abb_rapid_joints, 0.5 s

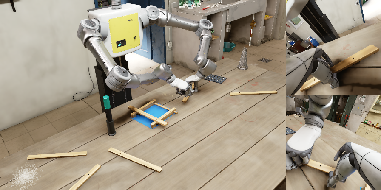R joints 63 19 -100 107 11 -59 111, 472 176 50, -9 30 -95, 92 39 3, 24, tips 15 23 122, 17 79 123, 7 47 80, -11 43 71. L joints 43 63 -69 109 105 -76 -102, 417 288 7, -3 -2 -100, 84 54 -3, 9, tips 17 -33 121, 18 -68 123, 7 -49 68, -11 -47 60. Torso joints 751. Base. Camera 1450 -845 876, -71 50 -50, 61 79 -7
T_ROB_R: MoveAbsJ [63.1,19.1,-100.1,106.7,10.6,-58.9,111.0], vmax, fine, tool0;
T_ROB_R: g_MoveTo 23.9;
T_ROB_R: Set_thumb [15.2,22.8,121.9];
T_ROB_R: Set_index [16.8,78.9,123.3];
T_ROB_R: Set_middle [7.0,46.9,79.8];
T_ROB_R: Set_ring [-10.5,43.2,71.0];
T_ROB_L: MoveAbsJ [43.0,62.8,-69.0,109.3,105.0,-76.4,-102.2], vmax, fine, tool0;
T_ROB_L: g_MoveTo 9.3;
T_ROB_L: Set_thumb [16.8,-32.8,121.5];
T_ROB_L: Set_index [18.2,-68.1,122.9];
T_ROB_L: Set_middle [6.8,-48.6,67.8];
T_ROB_L: Set_ring [-10.8,-46.7,60.2];
Set_torso [751.1];
Set_base [0.0,0.0,0.0];

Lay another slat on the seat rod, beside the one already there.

T_ROB_R: MoveAbsJ [70.0,22.7,-96.8,115.9,18.1,-64.0,110.7], vmax, fine, tool0;
T_ROB_R: g_MoveTo 17.8;
T_ROB_R: Set_thumb [15.2,28.4,121.4];
T_ROB_R: Set_index [17.3,73.3,121.8];
T_ROB_R: Set_middle [7.0,46.9,77.3];
T_ROB_R: Set_ring [-10.5,43.2,69.0];
T_ROB_L: MoveAbsJ [44.6,65.2,-67.3,112.9,107.4,-77.8,-99.6], vmax, fine, tool0;
T_ROB_L: g_MoveTo 0.0;
T_ROB_L: Set_thumb [17.8,-45.4,117.5];
T_ROB_L: Set_index [20.2,-56.1,118.0];
T_ROB_L: Set_middle [6.8,-47.8,68.4];
T_ROB_L: Set_ring [-10.8,-46.8,60.3];
Set_base [-0.1,0.0,0.0];
